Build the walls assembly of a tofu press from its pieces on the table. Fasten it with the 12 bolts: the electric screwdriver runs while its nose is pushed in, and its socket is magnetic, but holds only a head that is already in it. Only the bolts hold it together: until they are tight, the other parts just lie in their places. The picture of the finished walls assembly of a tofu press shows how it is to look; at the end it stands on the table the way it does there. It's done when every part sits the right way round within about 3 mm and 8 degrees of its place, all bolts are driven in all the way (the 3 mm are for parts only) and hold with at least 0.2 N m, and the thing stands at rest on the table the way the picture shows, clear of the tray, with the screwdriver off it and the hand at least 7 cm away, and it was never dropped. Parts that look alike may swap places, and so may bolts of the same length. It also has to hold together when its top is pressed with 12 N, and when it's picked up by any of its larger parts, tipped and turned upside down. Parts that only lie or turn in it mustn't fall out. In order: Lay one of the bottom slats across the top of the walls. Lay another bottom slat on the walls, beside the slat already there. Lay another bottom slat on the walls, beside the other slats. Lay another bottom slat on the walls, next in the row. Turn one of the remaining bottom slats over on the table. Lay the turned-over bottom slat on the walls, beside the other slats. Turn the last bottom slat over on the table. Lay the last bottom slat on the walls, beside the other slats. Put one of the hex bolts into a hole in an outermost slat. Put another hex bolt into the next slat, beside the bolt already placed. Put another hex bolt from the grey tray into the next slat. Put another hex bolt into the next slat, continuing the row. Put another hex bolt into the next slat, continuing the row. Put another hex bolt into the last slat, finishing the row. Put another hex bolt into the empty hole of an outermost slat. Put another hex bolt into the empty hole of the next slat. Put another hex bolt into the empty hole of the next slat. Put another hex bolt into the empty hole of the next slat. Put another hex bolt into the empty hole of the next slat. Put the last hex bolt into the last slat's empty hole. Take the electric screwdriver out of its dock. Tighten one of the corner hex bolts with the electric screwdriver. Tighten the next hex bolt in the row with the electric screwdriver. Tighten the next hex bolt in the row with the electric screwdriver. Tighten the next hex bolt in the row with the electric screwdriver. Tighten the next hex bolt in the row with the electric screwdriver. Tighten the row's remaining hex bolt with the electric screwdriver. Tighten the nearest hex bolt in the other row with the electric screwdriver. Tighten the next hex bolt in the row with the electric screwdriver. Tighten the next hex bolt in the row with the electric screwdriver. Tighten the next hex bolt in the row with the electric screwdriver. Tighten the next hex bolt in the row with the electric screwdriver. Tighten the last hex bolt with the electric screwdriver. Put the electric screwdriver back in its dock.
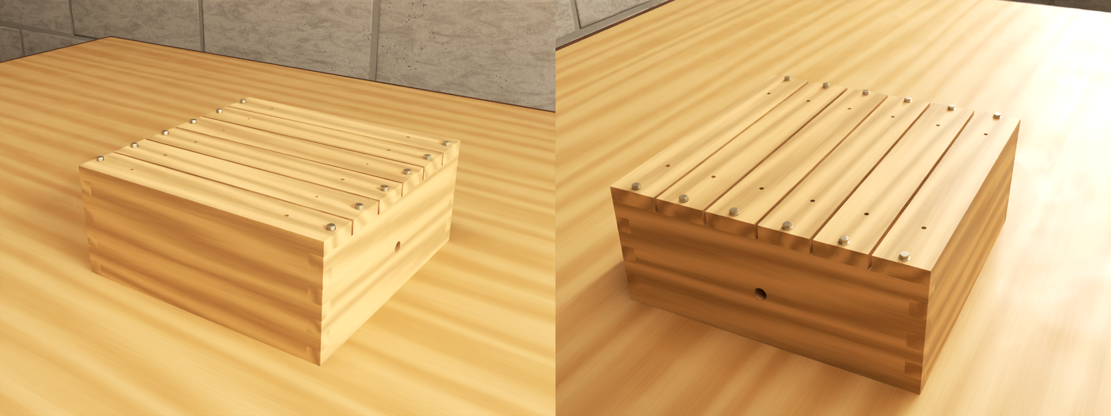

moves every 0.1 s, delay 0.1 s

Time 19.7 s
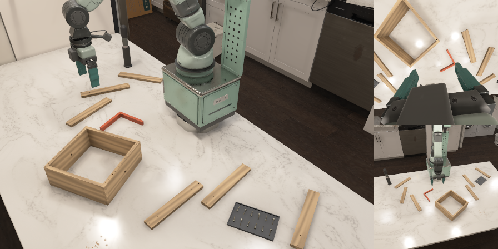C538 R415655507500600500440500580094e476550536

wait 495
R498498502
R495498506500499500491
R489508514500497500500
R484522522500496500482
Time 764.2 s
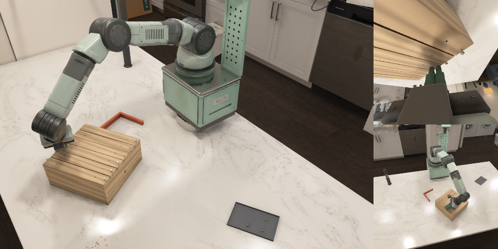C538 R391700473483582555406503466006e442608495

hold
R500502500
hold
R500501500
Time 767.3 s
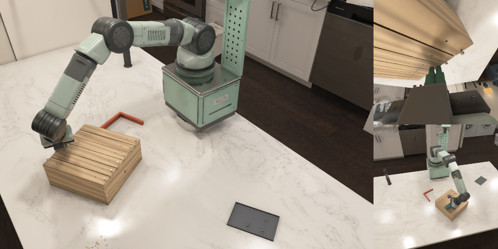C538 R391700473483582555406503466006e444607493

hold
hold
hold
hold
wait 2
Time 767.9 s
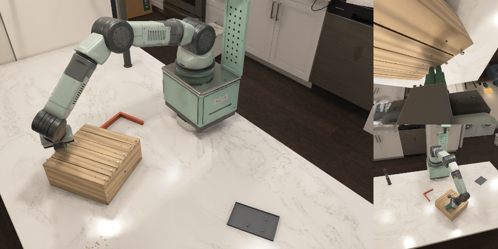C538 R391700473483582555406503466006e444607493

hold
hold
hold
hold
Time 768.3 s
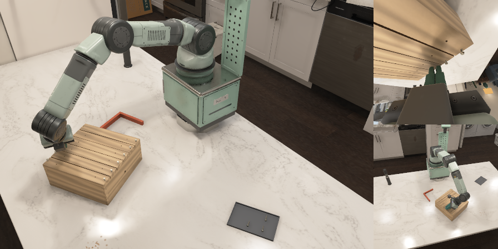C538 R391700473483582555406503466006e444607493

hold
hold
hold
hold
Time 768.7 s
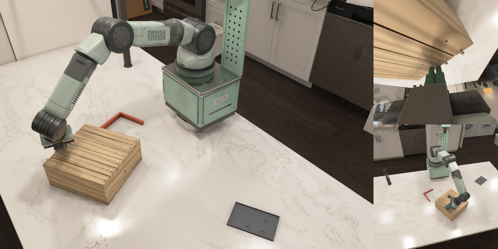C538 R391700473483582555406503466006e444607493

hold
hold
hold
hold
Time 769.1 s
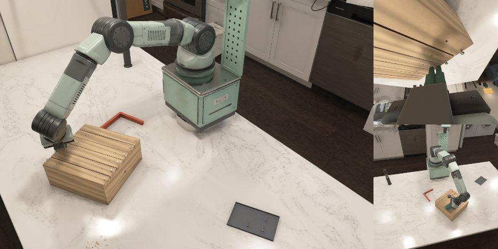C538 R391700473483582555406503466006e444607493

hold
hold
hold
hold
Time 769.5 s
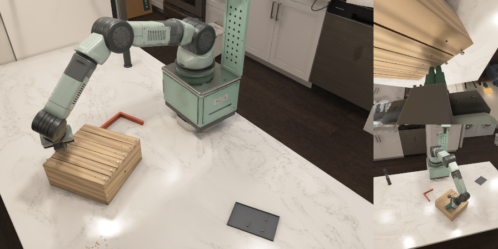C538 R391700473483582555406503466006e444607493

hold
hold
hold
hold
hold
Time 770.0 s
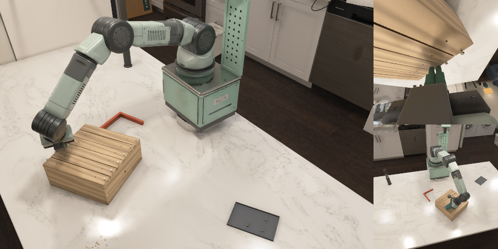C538 R391700473483582555406503466006e444607493

hold
hold
hold
hold
hold
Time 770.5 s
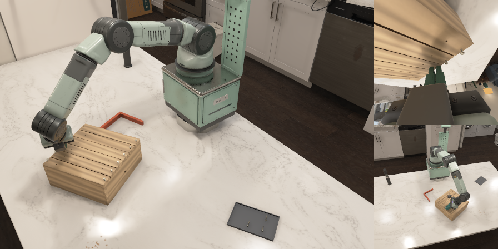C538 R391700473483582555406503466006e444607493

hold
hold
hold
hold
hold
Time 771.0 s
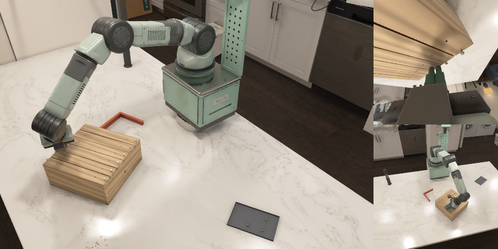C538 R391700473483582555406503466006e444607493

hold
Re506500494
hold
hold
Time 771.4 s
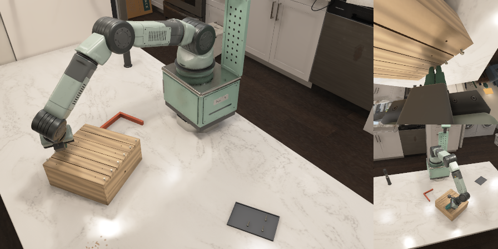C538 R391700473483582555406503466006e446607491

hold
hold
hold
hold
hold
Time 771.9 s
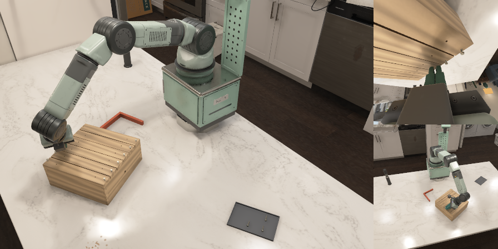C538 R391700473483582555406503466006e446607491

hold
hold
hold
hold
hold
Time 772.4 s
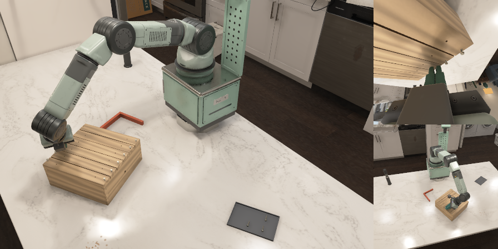C538 R391700473483582555406503466006e446607491

hold
hold
hold
hold
hold
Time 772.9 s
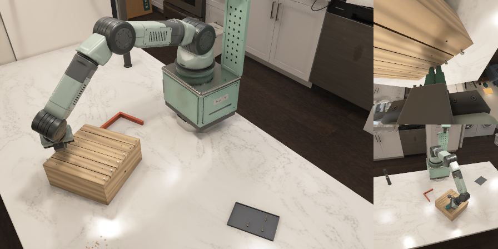C538 R391700473483582555406503466006e446607491

hold
hold
hold
hold
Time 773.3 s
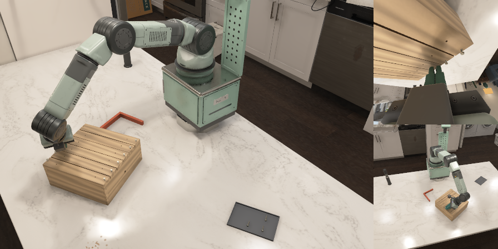C538 R391700473483582555406503466006e446607491

hold
hold
hold
hold
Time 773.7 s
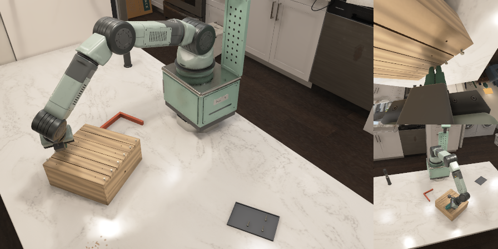C538 R391700473483582555406503466006e446607491

hold
hold
hold
hold
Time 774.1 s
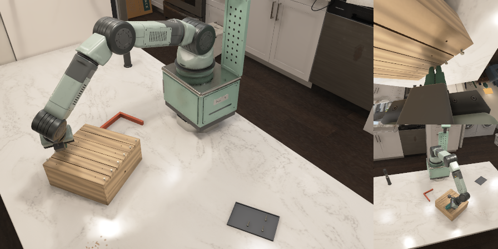C538 R391700473483582555406503466006e446607491

hold
hold
hold
hold
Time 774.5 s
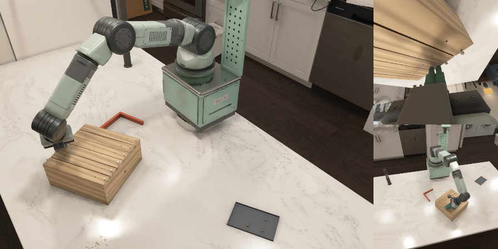C538 R391700473483582555406503466006e446607491

hold
hold
hold
hold
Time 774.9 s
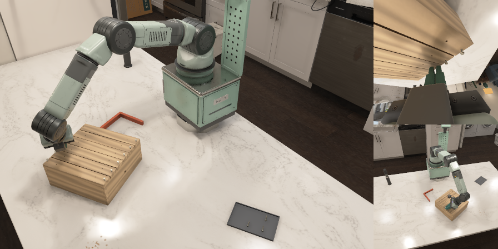C538 R391700473483582555406503466006e446607491

hold
hold
hold
hold
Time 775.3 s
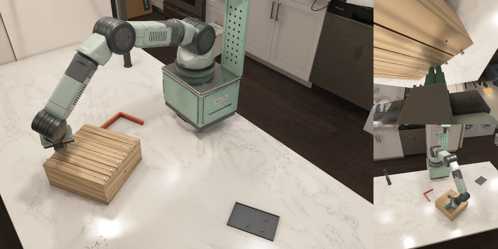C538 R391700473483582555406503466006e446607491

hold
R500500500
R501497500
R501495500
R500495500
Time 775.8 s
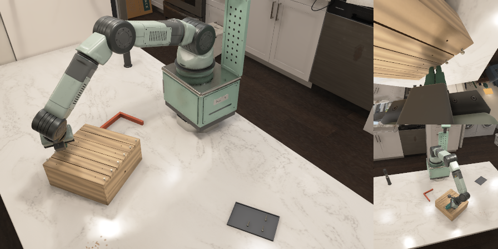C538 R391700473483582555406503466006e446606491

R500498501
hold
hold
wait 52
R499501499
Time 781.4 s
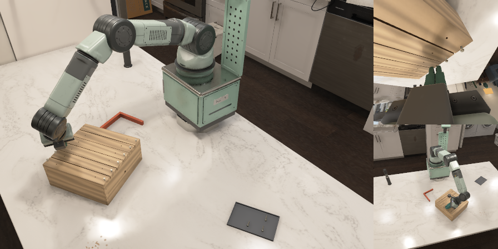C538 R391699474483582555406503466006e446605492

R498503499
R499504499
R500503500
R500503500
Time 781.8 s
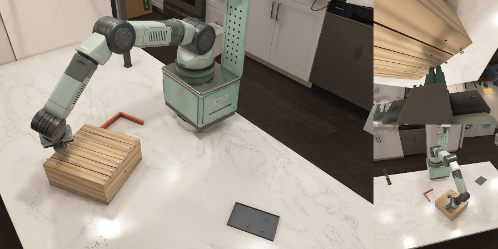C538 R390700473483582555406503466006e446607492

R500503500
hold
R500503499
hold
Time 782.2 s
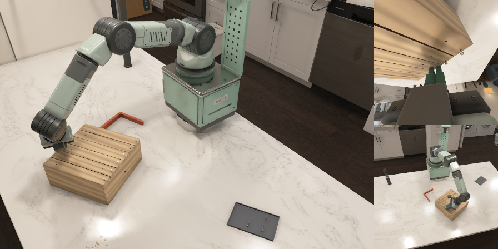C538 R390700473483582555406503466006e446607491

hold
R501502500
hold
hold
hold
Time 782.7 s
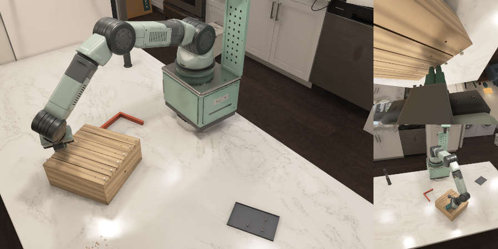C538 R390700473482582555406502466006e446607491

hold
hold
Re504500496
hold
hold
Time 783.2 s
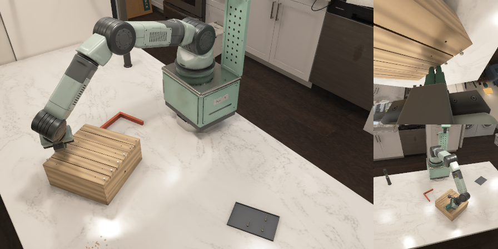C538 R390700473482582555406502466006e447607491

hold
hold
hold
hold
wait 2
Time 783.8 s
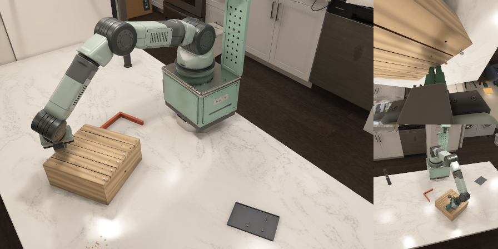C538 R390700473482582555406502466006e447607490

hold
hold
hold
hold
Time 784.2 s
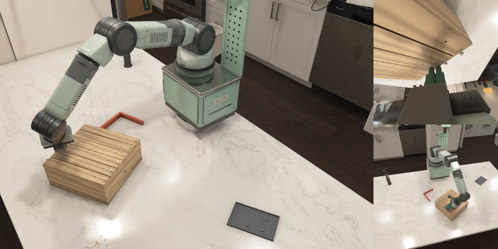C538 R390700473482582555406502466006e447607490

hold
hold
hold
hold
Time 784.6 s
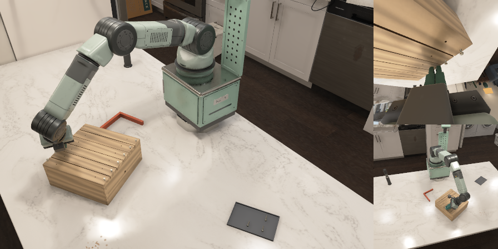C538 R390700473482582555406502466006e447607490

hold
hold
hold
hold
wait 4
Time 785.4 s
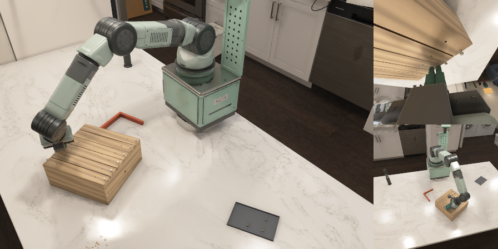C538 R390700473482582555406502466006e447607490

hold
hold
hold
hold
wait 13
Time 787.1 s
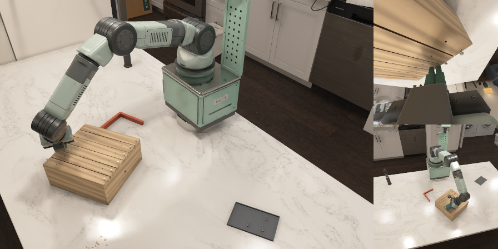C538 R390700473482582555406502466006e447607490

hold
R500501500
R500498500
R500497500
R500497500
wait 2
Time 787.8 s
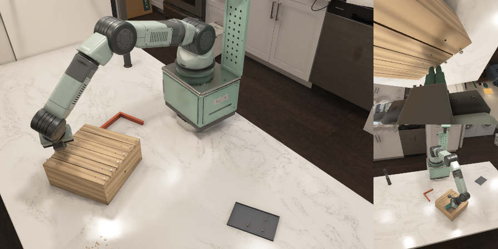C538 R390699473483582555406503466006e447606490

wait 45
R500501500
hold
R500502500
R500502500
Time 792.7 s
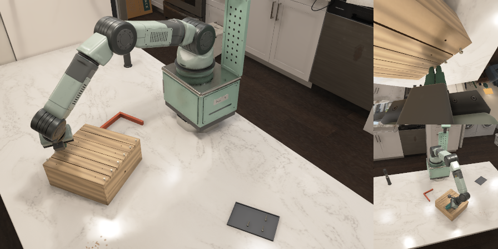C538 R390700473483582555406503466006e447606490

R500503500
hold
R501503500
hold
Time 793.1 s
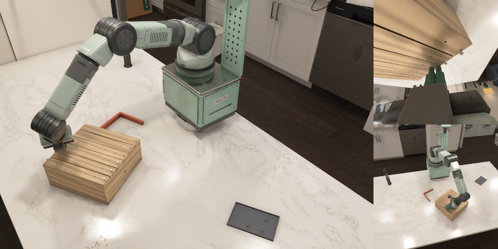C538 R390700473483582555406503466006e447607490

hold
R501502500
hold
hold
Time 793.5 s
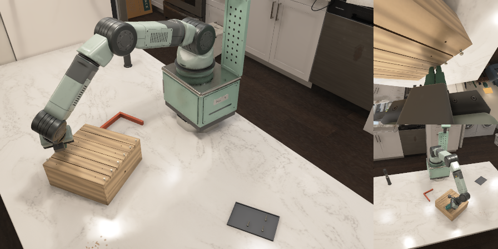C538 R390700473482582555406502466006e447607490

hold
hold
hold
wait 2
Re502501497
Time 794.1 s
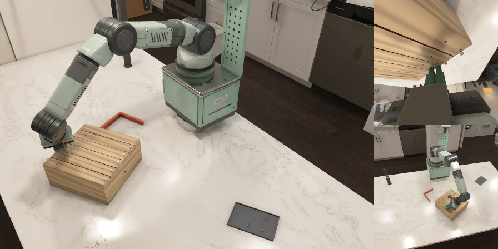C538 R390700473482582555406502466006e447607490

hold
hold
hold
hold
hold
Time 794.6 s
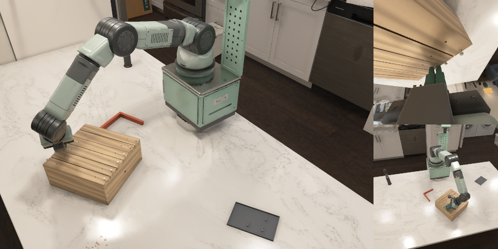C538 R390700473482582555406502466006e448607489

hold
hold
hold
hold
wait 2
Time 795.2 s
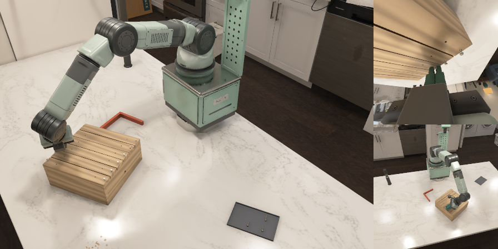C538 R390700473482582555406502466006e448607489

hold
hold
hold
hold
hold
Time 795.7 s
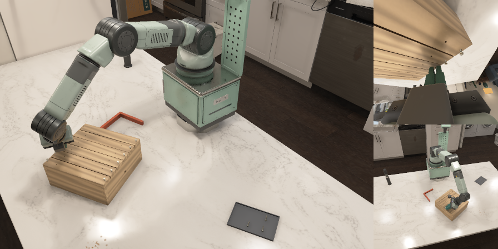C538 R390700473482582555406502466006e448607489

hold
hold
hold
hold
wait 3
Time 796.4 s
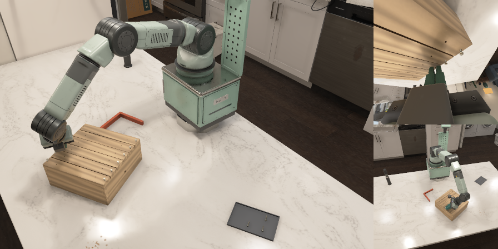C538 R390700473482582555406502466006e448607489

hold
hold
hold
hold
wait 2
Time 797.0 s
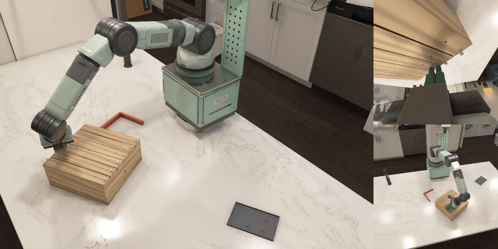C538 R390700473482582555406502466006e448607489

hold
hold
hold
hold
hold
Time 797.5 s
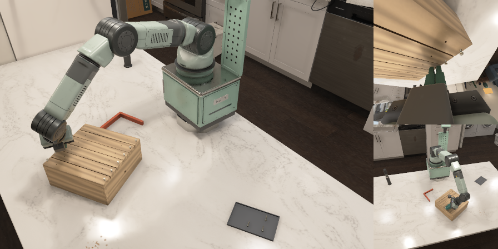C538 R390700473482582555406502466006e448607489

hold
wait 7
R500499500
R500497500
hold
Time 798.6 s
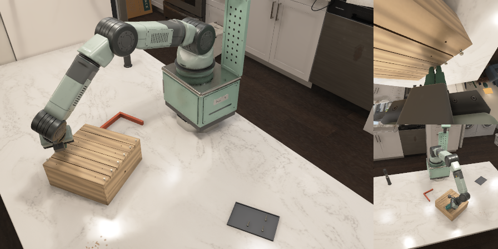C538 R390700473483582555406503466006e448607489

hold
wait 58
R500501500
R500502500
R500503500
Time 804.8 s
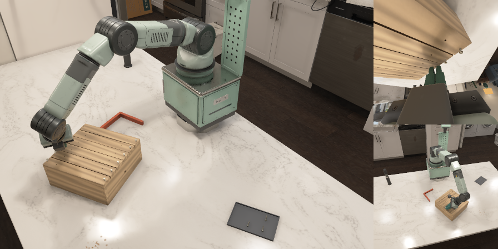C538 R390700473483582555406503466006e448607490

R500503500
hold
R501503500
hold
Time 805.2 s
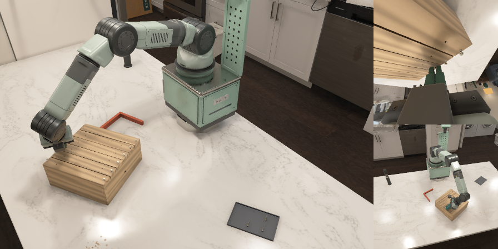C538 R390700473483582555406503466006e448607489

hold
hold
hold
hold
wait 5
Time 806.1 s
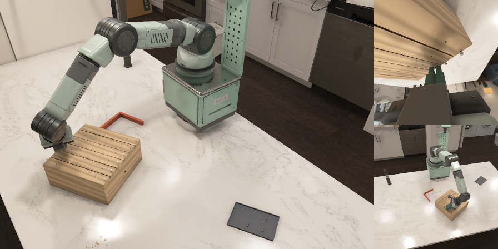C538 R390700473482582555406502466006e448607489

hold
hold
hold
hold
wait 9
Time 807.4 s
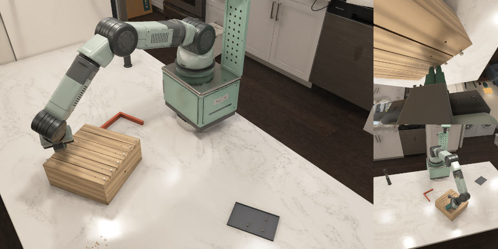C538 R390700473482582555406502466006e448607489

hold
hold
hold
hold
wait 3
